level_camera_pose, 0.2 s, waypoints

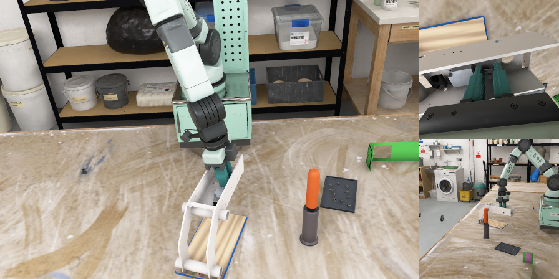R -8 672 856, 16 99 7, 31 -11 94, 20. Camera 1579, -4 54 84, 100 8 0
R498668464516599507531489594020

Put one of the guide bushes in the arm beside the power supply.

R498668464509600504532494595000
